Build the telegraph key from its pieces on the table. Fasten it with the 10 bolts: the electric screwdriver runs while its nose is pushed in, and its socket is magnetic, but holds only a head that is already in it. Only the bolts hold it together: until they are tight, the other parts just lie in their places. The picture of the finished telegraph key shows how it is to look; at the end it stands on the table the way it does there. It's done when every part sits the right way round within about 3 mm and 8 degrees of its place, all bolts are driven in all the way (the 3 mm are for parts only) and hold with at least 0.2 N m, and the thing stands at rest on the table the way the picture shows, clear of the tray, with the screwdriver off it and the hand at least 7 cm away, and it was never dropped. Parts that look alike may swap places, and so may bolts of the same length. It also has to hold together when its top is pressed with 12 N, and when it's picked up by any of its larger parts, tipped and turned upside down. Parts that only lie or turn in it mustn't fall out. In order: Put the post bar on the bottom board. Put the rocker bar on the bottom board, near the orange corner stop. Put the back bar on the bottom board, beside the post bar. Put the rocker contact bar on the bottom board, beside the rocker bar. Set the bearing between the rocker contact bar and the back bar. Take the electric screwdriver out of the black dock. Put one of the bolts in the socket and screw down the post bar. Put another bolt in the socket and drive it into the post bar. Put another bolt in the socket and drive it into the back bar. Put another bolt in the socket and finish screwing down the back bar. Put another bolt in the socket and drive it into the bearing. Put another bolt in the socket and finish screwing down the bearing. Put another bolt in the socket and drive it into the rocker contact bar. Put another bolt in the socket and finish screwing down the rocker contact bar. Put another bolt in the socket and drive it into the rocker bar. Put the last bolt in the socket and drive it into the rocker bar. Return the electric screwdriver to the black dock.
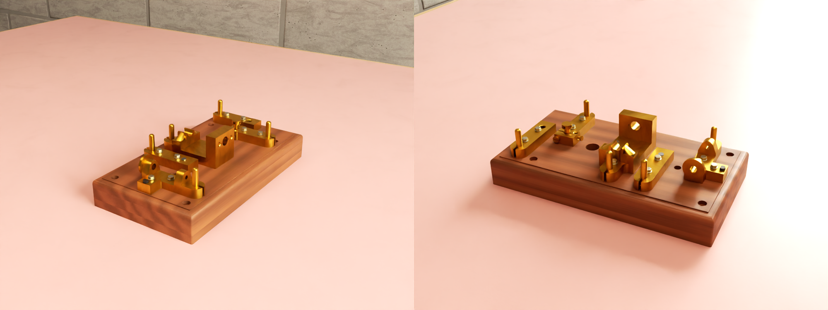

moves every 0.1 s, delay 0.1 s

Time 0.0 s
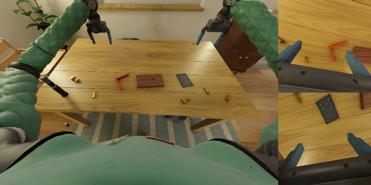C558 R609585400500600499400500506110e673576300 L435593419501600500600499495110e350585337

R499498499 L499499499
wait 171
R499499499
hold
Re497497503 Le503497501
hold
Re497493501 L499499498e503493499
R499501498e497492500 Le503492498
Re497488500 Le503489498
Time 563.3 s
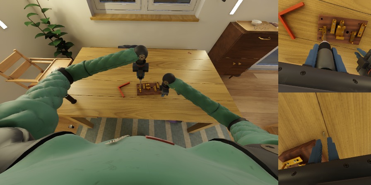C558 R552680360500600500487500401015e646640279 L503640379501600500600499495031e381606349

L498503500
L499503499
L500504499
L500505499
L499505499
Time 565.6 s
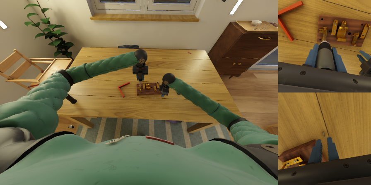C558 R552680360500600500487500401015e646640279 L503646378501600500600499495031e381608348

L498499501
L497499500
hold
hold
L499499498
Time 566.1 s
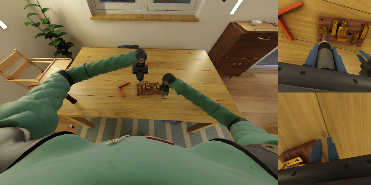C558 R552680360500600500487500401015e646640279 L502646379502600500600498495031e381608348

hold
hold
L499499499
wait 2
L499500499
L499501499
L499502499
hold
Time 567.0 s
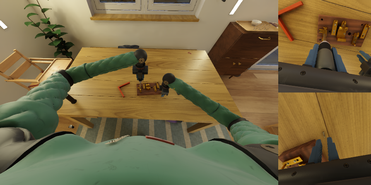C558 R552680360500600500487500401015e646640279 L502646379501600500600499495031e381608348

L499502499
L499502498
L499502498
hold
L499503499
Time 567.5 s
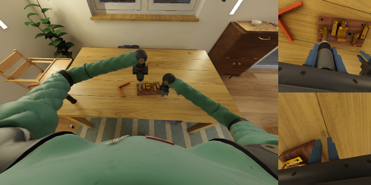C558 R552680360500600500487500401015e646640279 L502646379501600500600499495031e381608348

hold
hold
hold
hold
hold
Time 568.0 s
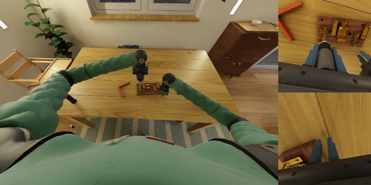C558 R552680360500600500487500401015e646640279 L502647379501600500600499495031e381608348

L499503498
hold
L499502499
hold
hold
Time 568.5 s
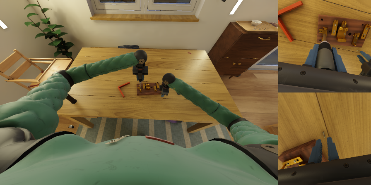C558 R552680360500600500487500401015e646640279 L502647379501600500600499495031e381609348

Le510530487
hold
L499504498
R499498499 L499502499
hold
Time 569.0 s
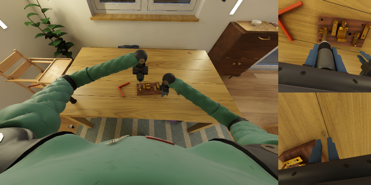C558 R552680360500600500487500401015e646640279 L502647379501600500600499495031e383616345

hold
hold
L499503498
hold
hold
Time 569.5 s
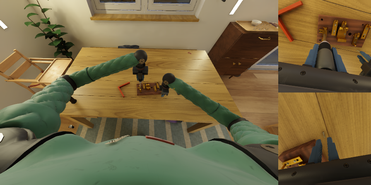C558 R552680360500600500487500401015e646640279 L503647379501600501600499495031e383616345

hold
R499499499500500500495
R499500499 L499503499
R499502499
R499504499
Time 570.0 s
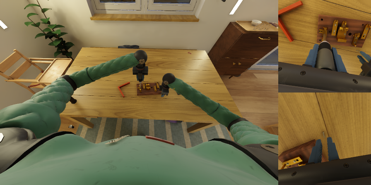C558 R552681360500600500487500401009e646640279 L503647379501600500600499495031e383616345

R500504499
R500504499
R499504499
R499504499
R499504500 L499503499
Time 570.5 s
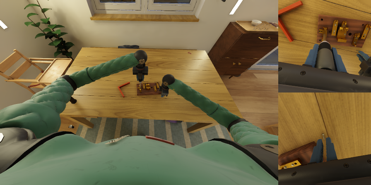C558 R552683360500600500487500401009e646641278 L502647379501600500600499495031e383616345

R499505500
R499505499
R499504500
R499504500
R498504500
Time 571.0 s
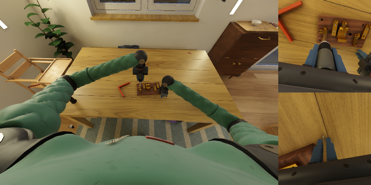C558 R552687360500600500487500401009e645641277 L503648379501600500600499495031e383616345

R498504500 L499503498
R498504500
R499503499
R499502499
R499501499
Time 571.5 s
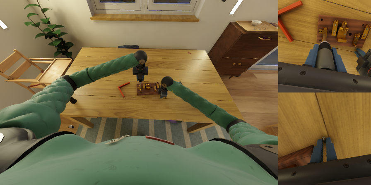C558 R552689361500600500487500401009e645642277 L503648379501600501600499495031e383616344

R499499499
hold
hold
hold
hold
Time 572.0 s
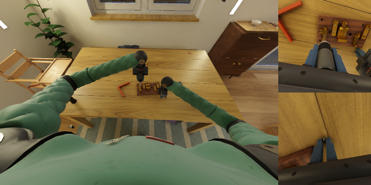C558 R552689361500600500487500401009e645642277 L503648379501600501600499495031e383616344

hold
R499499499500500500491
hold
L499503499
hold
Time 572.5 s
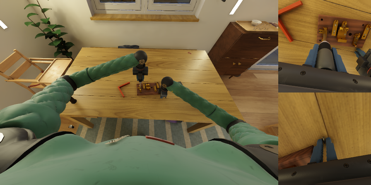C558 R552689361500600500487500401002e645642277 L503648379501600501600499495031e383616344

hold
hold
hold
hold
L499503498
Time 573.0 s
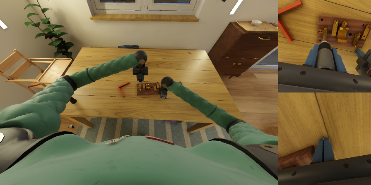C558 R551689361500600500487500401002e645642277 L503648379501600500600499496031e383616344

hold
hold
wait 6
R499497499
R499491499
R500485500500498499500
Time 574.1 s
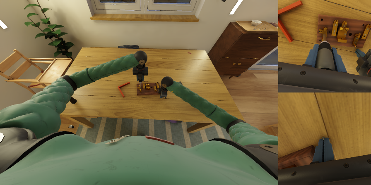C558 R552687360500600500488500401002e645642277 L503648379501600501600499495031e383616344

R503481500500489498500
R506480499500479496500
R509482500501468493500
R511485500502460491500
R512486501503456491500
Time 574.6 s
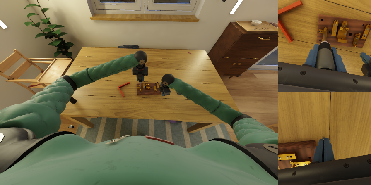C558 R556679361509599504533500406002e651632284 L503648379501600501600499495031e383616344

R512486502504456492500 L499501499
R511486502506455493500 L499498499e500495503
R510487502507456495500 L499494499e498487507
R509488502508456496500 L499489499e497481510
R508488502509456497500 L501482498500500499500
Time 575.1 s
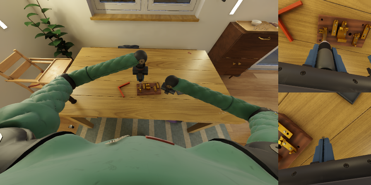C558 R563673363509596527595500469002e664615284 L502646379501600500600499495031e382612346

R507488501510456499500 L505469496500500496500
R506489500510455500500e528464482 L514464491500500489500
R506490500510454502500 L530470483500500477500e498513491
R505491500509455503500 L543481477499500468500
R504492499507459505500 L547486476499500466500
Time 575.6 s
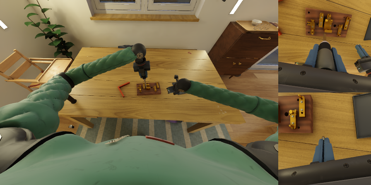C558 R566668364482590539591500542002e678596273 L514632372531595499595469495030e380615344

R504493499506462506500 L546488477499500467500
R505494498505465506500 L538491481499500473500
R504494498505468506500 L528497486499499481500
R503495497504471506500 L522499490500499486500
R503495497503471506500 L517501493500500490500
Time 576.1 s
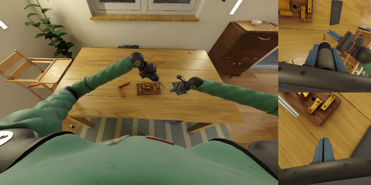C558 R568665364452584526547500588002e684583267 L533629364568573498573432497031e383633331

R503495496501471506500 L512504496
R504494496501472506500 L509505498500500498500
R499492496501479504500e497501510 L505503498
R494490496501487503500
R493491497500494501500 L498499499
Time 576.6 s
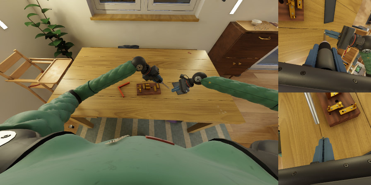C558 R568662362437578504506500600002e684581269 L538631363571570497570429497031e385636330

R496495498500497500500
hold
hold
hold
hold
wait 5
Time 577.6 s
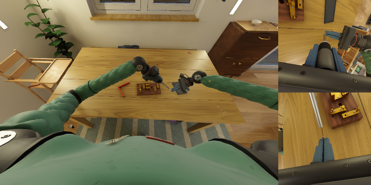C558 R568662362437578503505500600002e684582270 L538632363571570497570429497031e385636330

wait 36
L501499498
L502500498
L504502498
L506503498
L506504498
L505503499
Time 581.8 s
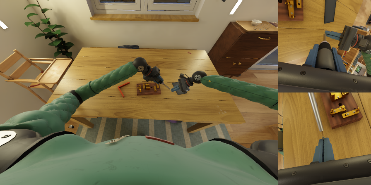C558 R568662362437578503505500600002e684582270 L541634362571570497570429497031e388637330

R499498499 L504502499
L503501499
L502501499
L502501499
L502502499
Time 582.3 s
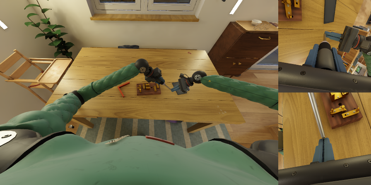C558 R568662362438578503505500600002e684581270 L543636362571570497570429497031e389638330

L503503499
L503503499
L503503498
hold
hold
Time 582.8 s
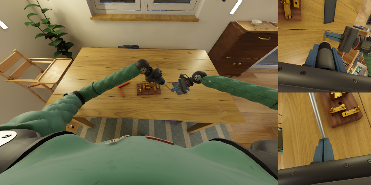C558 R568662362438579503505500600002e683581270 L544637362571570497570429497031e390639329

L500500499
L500499499
L499498499
L499498498
hold
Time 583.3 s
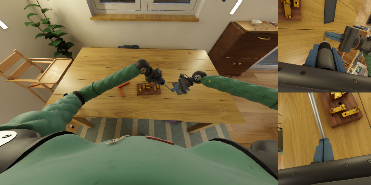C558 R568662362438578503505500600000e683581270 L543636362571570497570429497031e390639329

hold
hold
hold
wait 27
R498498499500500500514
R499498499500500500513
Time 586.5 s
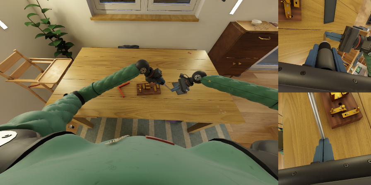C558 R568662362438578503505500600000e683582270 L543636362571570497570429497031e390639329

L499498499
hold
hold
hold
hold
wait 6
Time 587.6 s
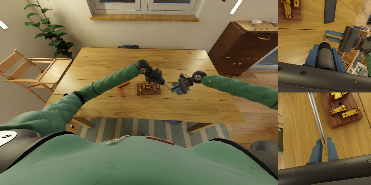C558 R568662362438578503505501600013e683581270 L543637362571570497570429497031e390639329

hold
hold
hold
hold
hold
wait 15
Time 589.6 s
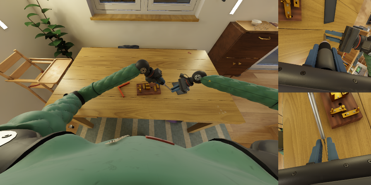C558 R568662362438578503505501600013e683581270 L543637362571570497570429497031e390639329

hold
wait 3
R499498499 L498497499e500497504
R503493499 L494493499
R509488499500500499505 L488489501500500501500
R518484499500500496500 L478489505500500506500
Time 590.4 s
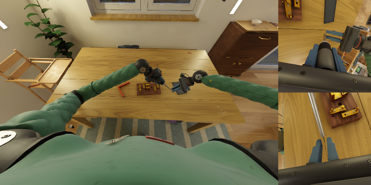C558 R570659362438578503505501600013e684580269 L541634362571571497571429497031e388637330

R527482498500500491510 L468491509501500512500
R539483496500500484500 L460495515501500519500
R547484496499500478507 L455499520501501524500
R551484497499500475500 L452500522501501526500
R551485497499500475507 L451500521501500526500
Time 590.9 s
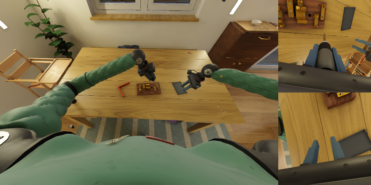C558 R591651360465593502505500600031e688570263 L521634371542591498591458495030e381620341

R551485496499500475500e502487500 L451499522501500527500
R545485496499500477503 L454499520501500525500
R533488498499500483500 L463502516501500520500e499473515
R519492498499500489500 L474506511501500513500e497475512
R508495499 L485509506500500507500e498480509
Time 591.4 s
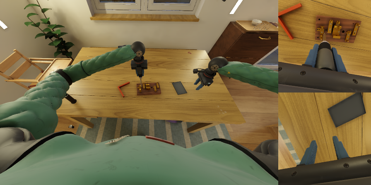C558 R612645359498600500505500600041e689564260 L500636381504600501600496495031e378604349

R501498499500500498500 L494509501500500503500e500489505
L498504499
hold
hold
hold
hold
